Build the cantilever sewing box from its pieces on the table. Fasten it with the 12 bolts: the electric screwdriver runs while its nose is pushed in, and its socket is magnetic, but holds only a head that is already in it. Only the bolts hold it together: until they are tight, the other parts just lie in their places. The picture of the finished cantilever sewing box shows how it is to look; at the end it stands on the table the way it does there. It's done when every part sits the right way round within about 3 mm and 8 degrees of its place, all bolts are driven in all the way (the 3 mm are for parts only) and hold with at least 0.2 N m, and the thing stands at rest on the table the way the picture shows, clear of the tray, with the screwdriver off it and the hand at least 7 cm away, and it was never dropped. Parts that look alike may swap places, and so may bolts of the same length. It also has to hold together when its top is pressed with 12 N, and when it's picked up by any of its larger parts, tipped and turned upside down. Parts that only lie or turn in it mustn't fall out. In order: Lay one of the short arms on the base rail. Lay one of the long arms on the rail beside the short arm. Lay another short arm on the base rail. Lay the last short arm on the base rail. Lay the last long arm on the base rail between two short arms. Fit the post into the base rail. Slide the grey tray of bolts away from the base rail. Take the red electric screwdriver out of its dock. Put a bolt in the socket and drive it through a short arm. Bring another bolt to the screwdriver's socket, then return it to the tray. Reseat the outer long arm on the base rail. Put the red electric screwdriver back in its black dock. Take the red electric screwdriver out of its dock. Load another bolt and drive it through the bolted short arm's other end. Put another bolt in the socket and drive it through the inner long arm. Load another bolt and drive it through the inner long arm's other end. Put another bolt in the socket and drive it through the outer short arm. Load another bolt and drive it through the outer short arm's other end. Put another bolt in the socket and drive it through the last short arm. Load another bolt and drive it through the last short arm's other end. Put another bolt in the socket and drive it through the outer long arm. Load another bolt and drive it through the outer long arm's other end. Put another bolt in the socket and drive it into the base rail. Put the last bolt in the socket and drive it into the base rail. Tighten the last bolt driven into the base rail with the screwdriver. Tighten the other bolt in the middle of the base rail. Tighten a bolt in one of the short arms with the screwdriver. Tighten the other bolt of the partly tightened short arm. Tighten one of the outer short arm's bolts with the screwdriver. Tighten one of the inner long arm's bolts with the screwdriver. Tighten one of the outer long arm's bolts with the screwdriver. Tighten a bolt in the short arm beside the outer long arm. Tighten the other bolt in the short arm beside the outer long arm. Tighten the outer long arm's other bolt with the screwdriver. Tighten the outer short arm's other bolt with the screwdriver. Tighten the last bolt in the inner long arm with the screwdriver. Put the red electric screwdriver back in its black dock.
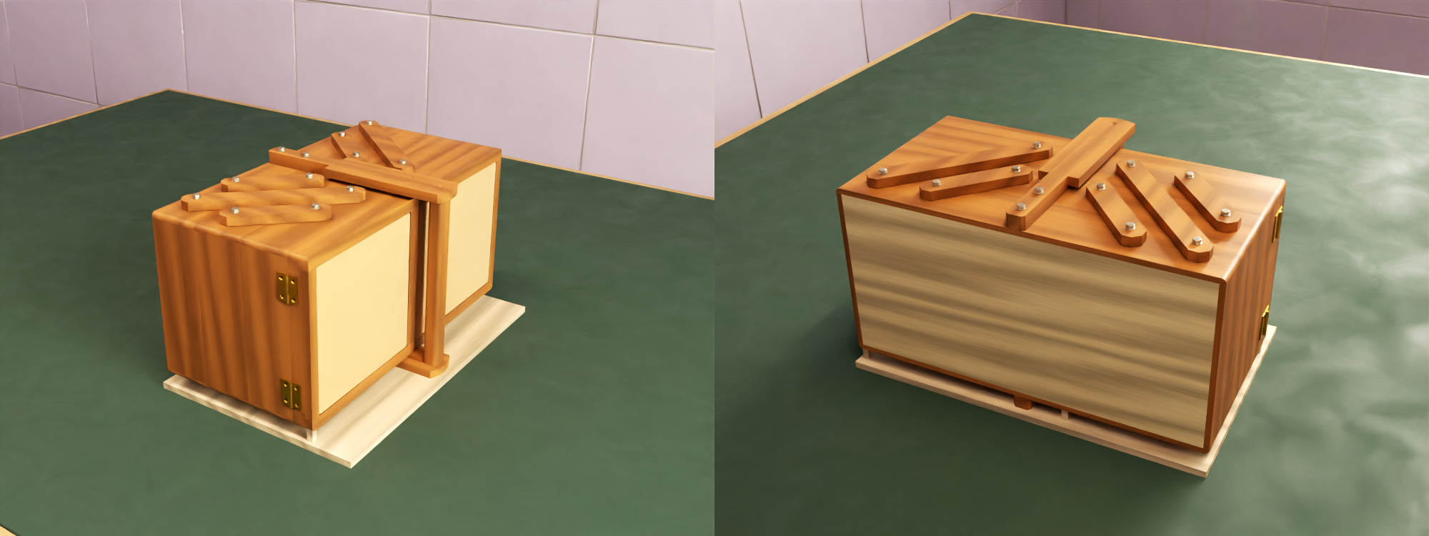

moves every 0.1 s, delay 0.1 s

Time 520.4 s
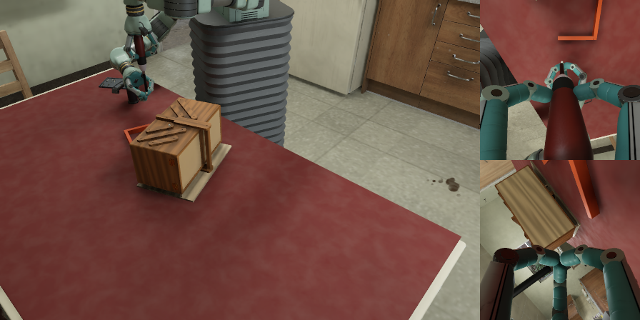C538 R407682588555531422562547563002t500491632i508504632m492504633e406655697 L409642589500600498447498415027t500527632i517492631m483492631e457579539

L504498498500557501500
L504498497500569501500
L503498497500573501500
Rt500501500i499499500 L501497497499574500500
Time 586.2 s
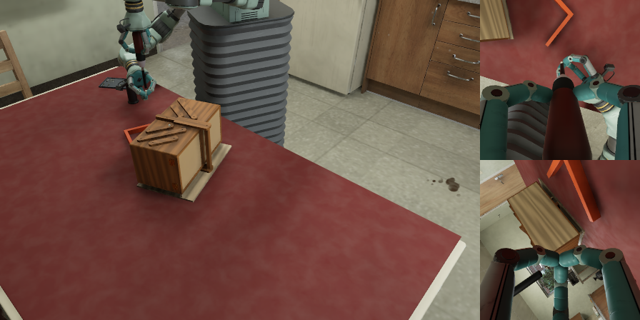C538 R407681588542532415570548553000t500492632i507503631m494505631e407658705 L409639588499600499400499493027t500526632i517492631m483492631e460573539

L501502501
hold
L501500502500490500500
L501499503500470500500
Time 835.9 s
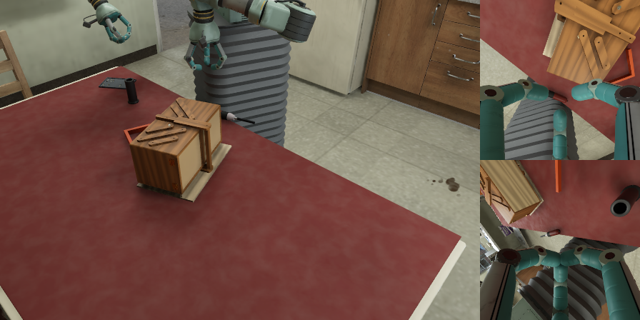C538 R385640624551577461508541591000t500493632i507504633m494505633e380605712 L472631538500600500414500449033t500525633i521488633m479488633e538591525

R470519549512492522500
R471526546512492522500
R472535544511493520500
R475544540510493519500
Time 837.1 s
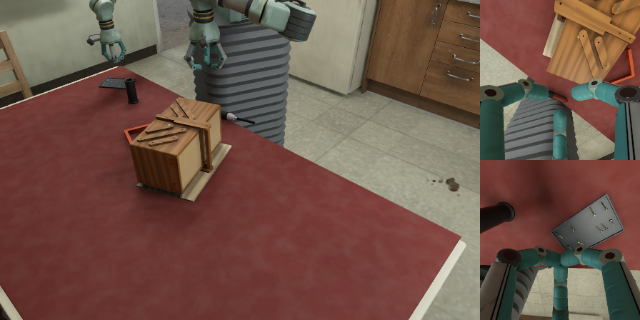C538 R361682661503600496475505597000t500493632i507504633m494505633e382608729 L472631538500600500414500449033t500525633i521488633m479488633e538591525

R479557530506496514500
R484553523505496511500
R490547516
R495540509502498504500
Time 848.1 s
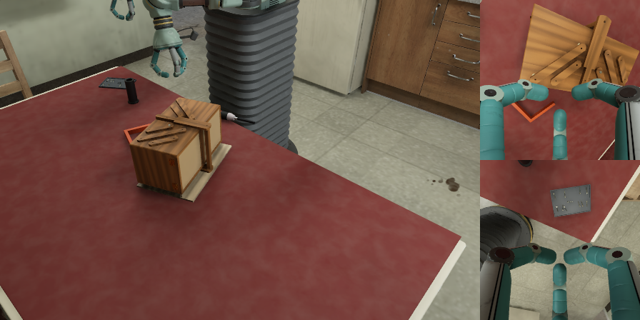C538 R376637678490599498433495574012t500486632i512507632m488507633e379580750 L445640542514595471541467415033t500525633i521488633m479488633e505585579

hold
hold
hold
hold
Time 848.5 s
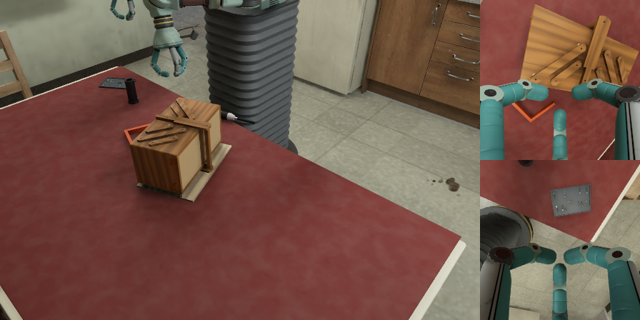C538 R376637678490599498433495574012t500486632i512507632m488507633e379580750 L445640542514594470541467415033t500525633i521488633m479488633e505585579

hold
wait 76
L502500501
L503508501
L504519502
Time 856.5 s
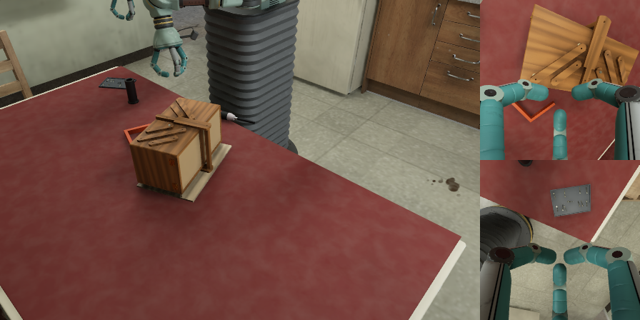C538 R376637678490599498433495574012t500486632i512507632m488507633e379580750 L445640542514594470541467415033t500525633i521488633m479488633e505585579

L506535503
L507549505
L508556505
L508556505e503533499
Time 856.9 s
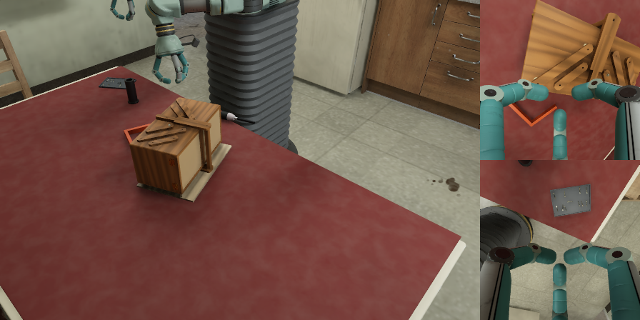C538 R376637678490599498433495574012t500486632i512507632m488507633e379580750 L446650543514594470541467415033t500525633i521488633m479488633e507592578

L506546504
L504534504t500499500i499500500
L503521502
L502513501
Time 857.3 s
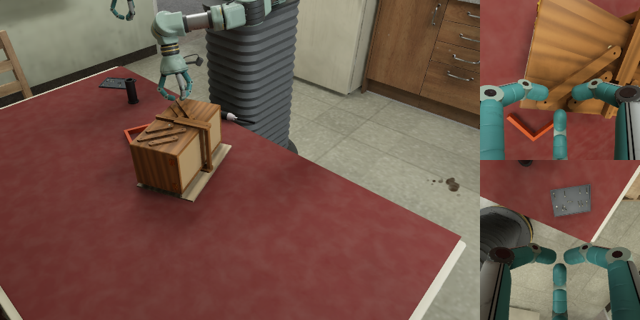C538 R376637678490599498433495574012t500486632i512507632m488507633e379580750 L447663544514594470541467415033t500525633i521488633m479488633e508598578

hold
hold
hold
L502502500t500498500i498501501m502501501
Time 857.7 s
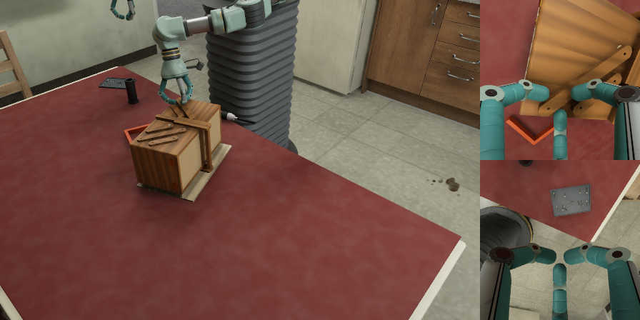C538 R376637678490599498433495574012t500486632i512507632m488507633e379580750 L447666544514594470541467415032t500524633i520488632m479489632e508600578

Lt500499500i499500500m502500500
L502502500t500497498i496502498m505502498
L502502500t500494497i493504496m508503496
Lt500493497i492504496m508504496
Lm506503497
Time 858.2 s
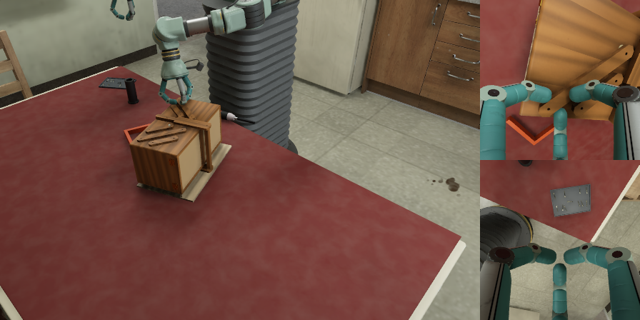C538 R376637678490599498433495574012t500486632i512507632m488507633e379580750 L447667544514595471541468415023t500520631i517491630m483491630e508600578

Li494502498m505502498
hold
Li493502498m506502498
L501500500
Li494501497
L502499500
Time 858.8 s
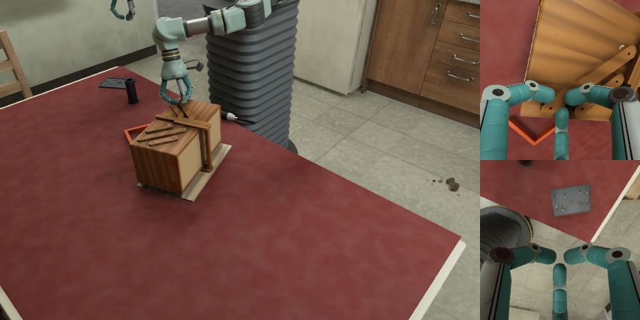C538 R376637678490599498433495574012t500486632i512507632m488507633e379580750 L447667544514595471541467415017t500515629i516494630m484494630e507601578

hold
hold
hold
hold
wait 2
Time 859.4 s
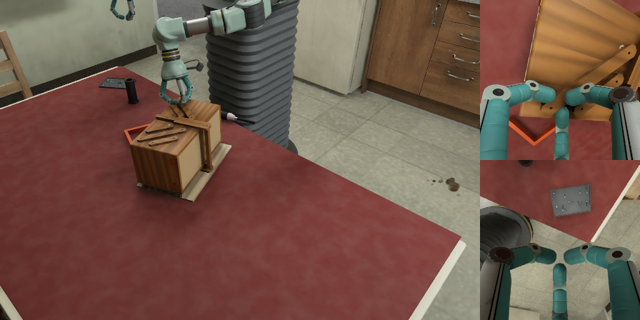C538 R376637678490599498433495574012t500486632i512507632m488507633e379580750 L447667544514595470541467415017t500515629i516494630m484494630e508601578

hold
hold
hold
hold
Lm506500497
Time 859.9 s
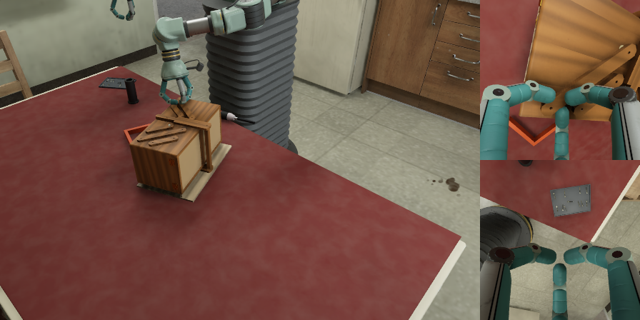C538 R376637678490599498433495574012t500486632i512507632m488507633e379580750 L447667544514594470541467415017t500515629i516494630m484494630e508601578

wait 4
L502497501
L502493501
L502486501
L502478501
L502469502
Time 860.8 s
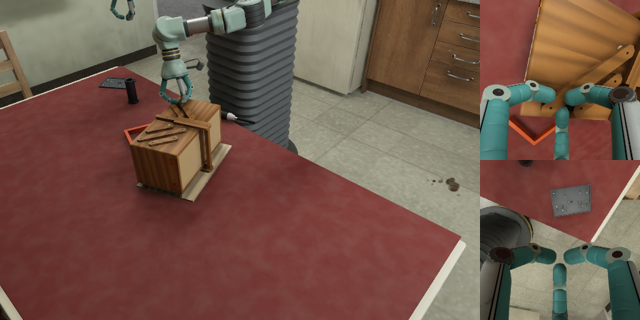C538 R376637678490599498433495574012t500486632i512507632m488507633e379580750 L447666544514594470541467415017t500515629i516494630m484494630e508600578

L503462502
L503454502
L505448502
L505451503
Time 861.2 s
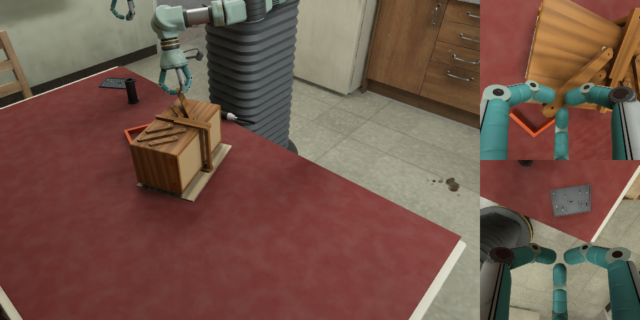C538 R376637678490599498433495574012t500486632i512507632m488507633e379580750 L448656545514594470541467415017t500515629i516494630m484494630e509593577

L506461504
L505477505
L505492504
L504500503
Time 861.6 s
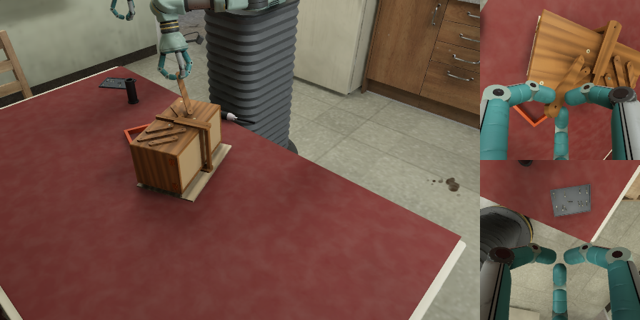C538 R376637678490599498433495574012t500486632i512507632m488507633e379580750 L449643546514594470541467415017t500515629i516494630m484493630e510585577

L503502502
hold
hold
hold
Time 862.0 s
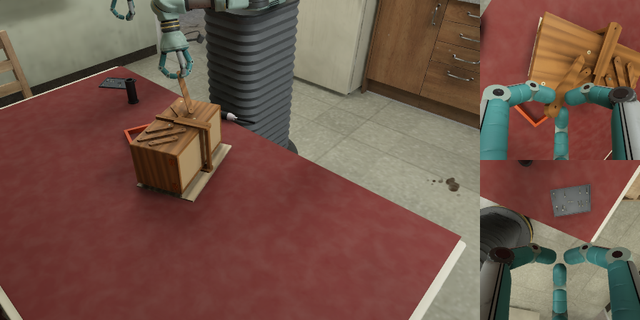C538 R376637678490599498433495574012t500486632i512507632m488507633e379580750 L449644546514594470541467415017t500515629i516494630m484493630e511585576

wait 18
L502499499
L505500494500499500500
L508501487500498500500
L511504481
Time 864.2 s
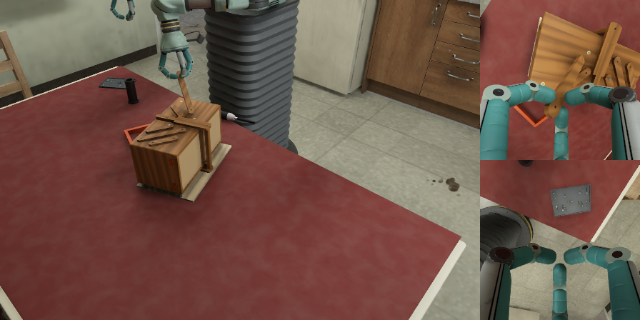C538 R376637678490599498433495574012t500486632i512507632m488507633e379580750 L449644546514594471541467415017t500515629i516494630m484493630e511585576

L511508479500498500500
L507512487500498500500
L502515497
L498517506
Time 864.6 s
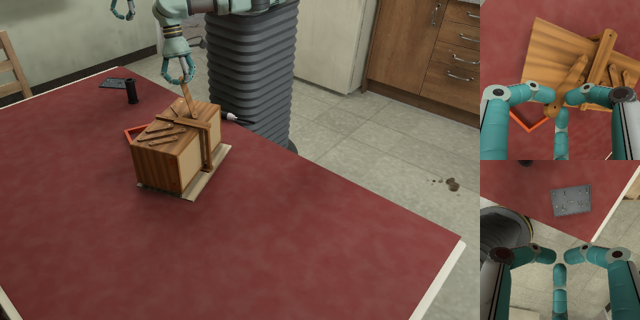C538 R376637678490599498433495574012t500486632i512507632m488507633e379580750 L452647540515595471543467416017t500515629i516494630m484493630e512587576

L495519511
L496520512
L496521511
L497522510
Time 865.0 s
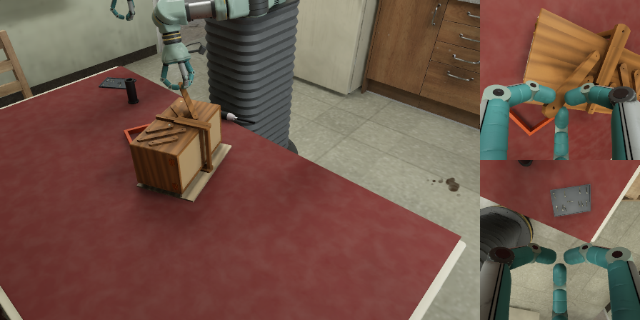C538 R376637678490599498433495574012t500486632i512507632m488507633e379580750 L450652543515594471544467416017t500515629i516494630m484493630e510590576

L498523509
L498523508
L499523507
L499521505
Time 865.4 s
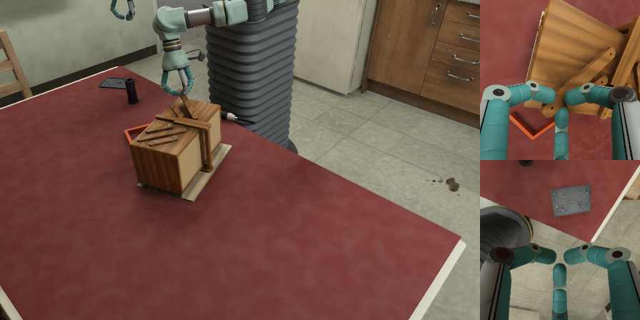C538 R376637678490599498433495574012t500486632i512507632m488507633e379580750 L449660545515594471544467416016t500515629i515494630m485493630e510595577

L500519504
L501514502
L501510501
hold
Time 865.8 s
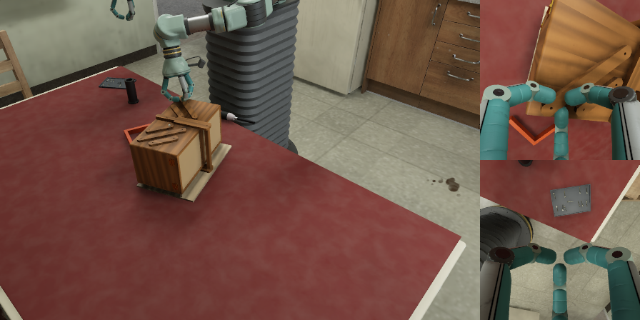C538 R376637678490599498433495574012t500486632i512507632m488507633e379580750 L449666546515594471544467416016t500515629i515494630m485493630e509599577

L501502501
hold
hold
hold
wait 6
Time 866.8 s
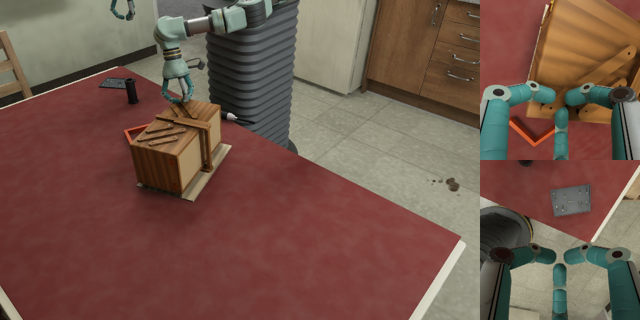C538 R376637678490599498433495574012t500486632i512507632m488507633e379580750 L449667546515594471544467416016t500515629i515494630m485493630e509600577

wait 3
Lt500497500i492502498m508502497
hold
Li492502497
Lm508502496
L502499500t500503504i499497502m501498502
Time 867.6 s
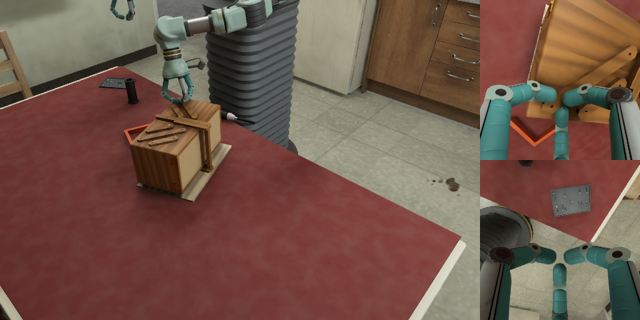C538 R376637678490599498433495574012t500486632i512507632m488507633e379580750 L449667546515594471544467416013t500513629i515495631m485494631e509600577

L503499499500501500500
L503499499500502500500t500503503i499496502m501497502
L504500499t500504502i500496501m501497501
hold
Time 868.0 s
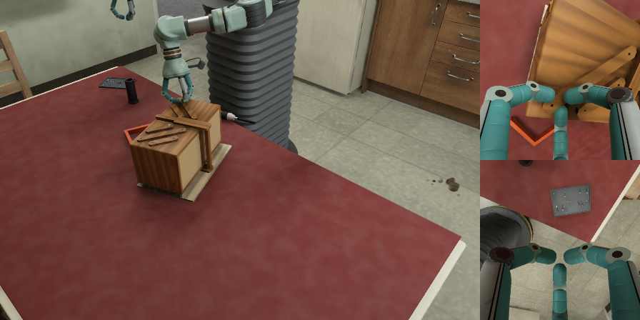C538 R376637678490599498433495574012t500486632i512507632m488507633e379580750 L449666546515594471543467416016t500515632i515493633m485492633e509600577

Lt500504501i501497500m500497500
Lt500505500i504496500m497497500
Lm496497500
Lt500502499i505497500m496497500
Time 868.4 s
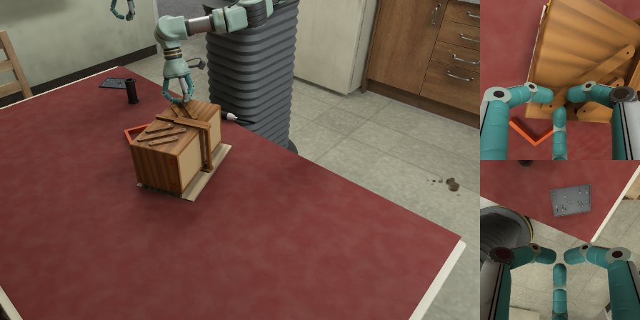C538 R376637678490599498433495574012t500486632i512507632m488507633e379580750 L449666546515594471542467415021t500519633i515490632m485490633e509599577

Lt500501499i505497500m496497500
Lt500501500i505498501m495497501
Li505498501m495497501
Lt500501500
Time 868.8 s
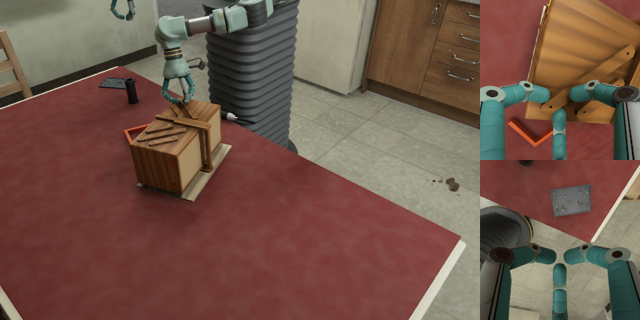C538 R376637678490599498433495574012t500486632i512507632m488507633e379580750 L449666546515594471542467415029t500522633i520488631m481488632e509599577

Li503499502
hold
Lm498499502
Lm498499502
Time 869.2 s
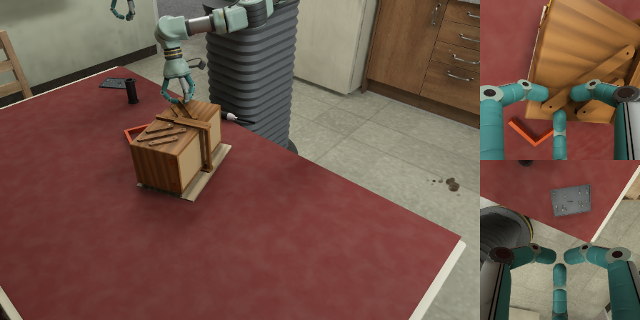C538 R376637678490599498433495574012t500486632i512507632m488507633e379580750 L449666546515595471542467415032t500523632i521488632m479488632e509599577

hold
Li501500502
Lm498500502
Li501500502
Lm499500502
hold
Li501499502
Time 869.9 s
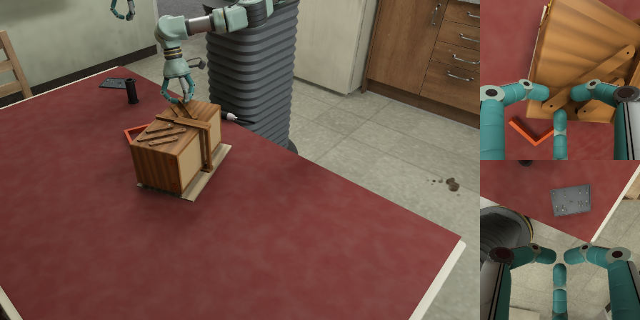C538 R376637678490599498433495574012t500486632i512507632m488507633e379580750 L449666546515595471542467415031t500523632i521488633m479488633e509599577

Li500499502
Lm499499502
hold
Li500499501
Lm500499501
hold
Li500499500
hold
Li499500500m500499500
hold
Lm500499500
Li499499500m500500501
Lm500500501
hold
hold
Lm500500501
L502502500500500500500i500499500
Lm500499500
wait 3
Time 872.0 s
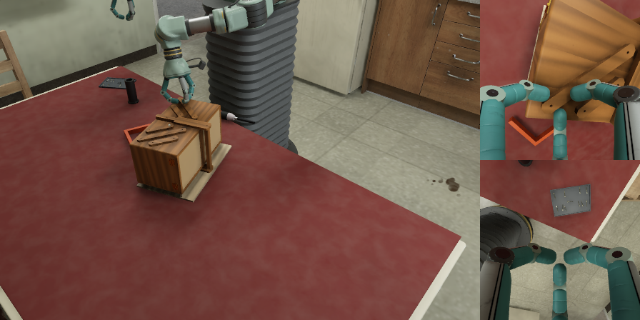C538 R376637678490599498433495574012t500486632i512507632m488507633e379580750 L449666546514595471542468415030t500523632i520488632m480489632e509599577

hold
hold
hold
hold
hold
Lm499499501
hold
Li501499501
hold
hold
hold
Li501499502m499499502
hold
hold
hold
hold
hold
Lm499499501
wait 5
Li502499501
hold
L502501500t500501500m498498501
L503498500
L503493501t500502500i503498501m497497501
L502482501500501500500t500501500i504498501m496498501
L501470501500502500500t500501500m497498500
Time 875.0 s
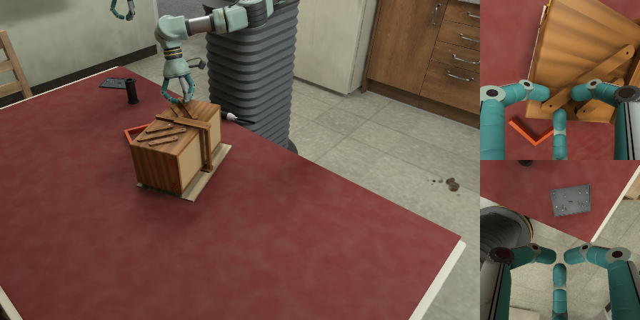C538 R376637678490599498433495574012t500486632i512507632m488507633e379580750 L449666546514595471542468415032t500524633i521488633m479488633e510599577

L502465502501506499500t500501500i500500499m499500499
L503468504502511497500i500500499
L505478506503517496500t500501500
L506487507504521495500t500501500
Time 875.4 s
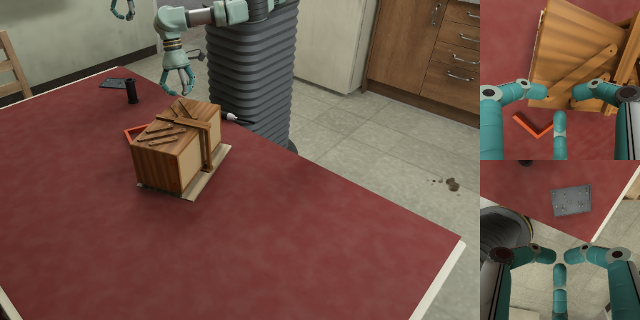C538 R376637678490599498433495574012t500486632i512507632m488507633e379580750 L449657546514595471538468413036t500525633i523487633m477486633e511594576

L507494507504524494500t500501500
L508497507504525494500t500501500m499500500
L508498508504526494500t500501500
L508498508504526494500t500502500i501499500
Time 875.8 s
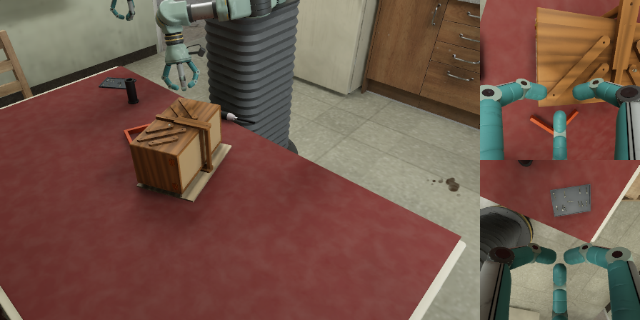C538 R376637678490599498433495574012t500486632i512507632m488507633e379580750 L451655548513595472512470405037t500526632i523487633m477487633e514590575

L508498508504526494500t500501500
L508498509505526493500t500501500i501499500m499499500
L508499509505526493500t500501500
L509499509505526494500i501500500m499499500
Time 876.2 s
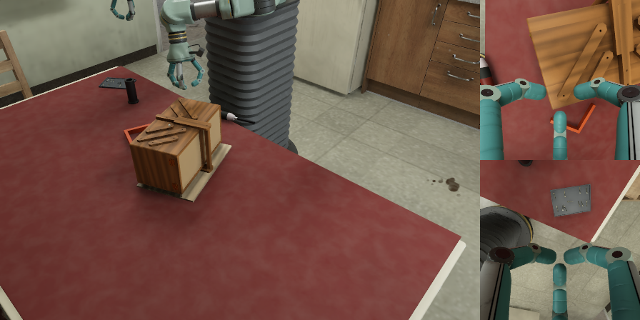C538 R376637678490599498433495574012t500486632i512507632m488507633e379580750 L452654550511595472488473404039t500528632i524486633m476486633e516588574

L509500509504526494500t500501500
L509500509504526494500t500501500i502499500m499499500
L508501509504526494500i501499500
L508501509504526494500t500501500i501499500
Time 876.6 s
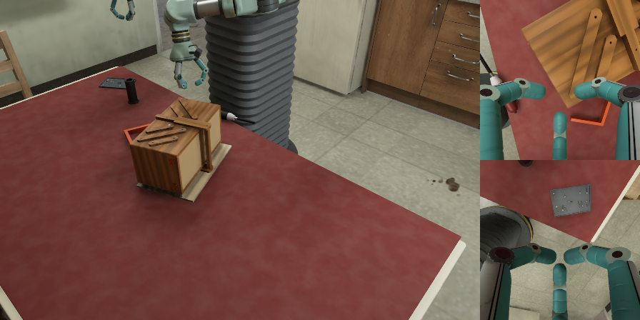C538 R376637678490599498433495574012t500486632i512507632m488507633e379580750 L455655553510596474458480412042t500529632i525486633m475485633e519586573

L508501509504526495500t500501500m499500500
L508501509504526495500t500502500i501500500m499500500
L508501509504526495500t500501500
L508502509504526494500t500501500i501499500m499499500
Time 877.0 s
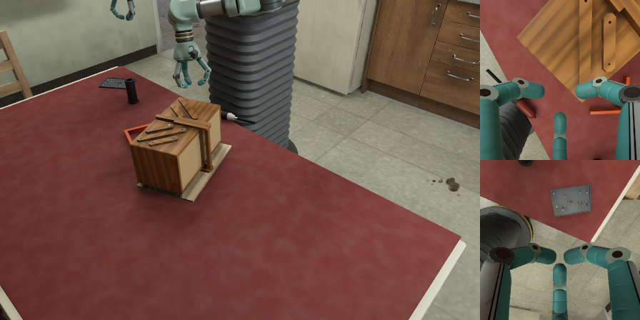C538 R376637678490599498433495574012t500486632i512507632m488507633e379580750 L457655556509596475437486424044t500530632i526485633m474485633e521586573

L508502509504526494500
L509502510504526494500t500501500i501499500m499499500
L509502510504526495500
L508502510504526495500t500502501i501500500m499500500
